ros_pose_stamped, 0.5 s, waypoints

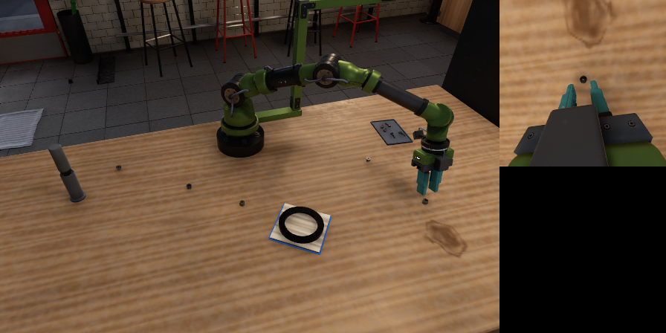R 431 450 50, 23 1 -97, 2 -100 0, 30. Camera 1023 -227 782, -74 19 -65, 26 96 -2
pose: {position: {x: 0.4312, y: 0.4500, z: 0.0496}, orientation: {x: -0.993, y: -0.012, z: -0.116, w: 0.001}}
gripper: {position: 0.0296}

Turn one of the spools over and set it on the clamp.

pose: {position: {x: 0.4351, y: 0.4487, z: 0.0158}, orientation: {x: -0.993, y: -0.011, z: -0.116, w: 0.001}}
gripper: {position: 0.0086}
